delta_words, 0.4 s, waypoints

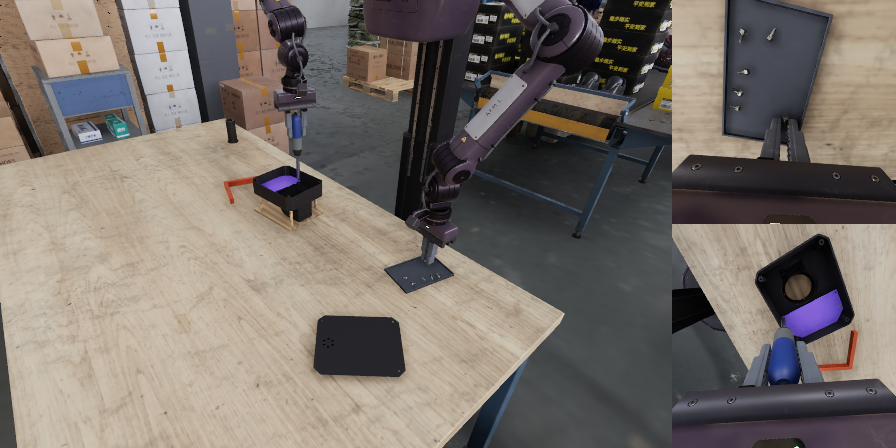R -113 394 1078, 0 100 1, -91 0 -41, 30. L 247 619 775, 0 100 0, -55 0 84, 8. Base. Camera 1394, 1 55 83, 100 -1 0

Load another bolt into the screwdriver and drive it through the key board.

R up 1 tipaway 0 close 30 L down 1 tipaway 0 close 7 B500500500
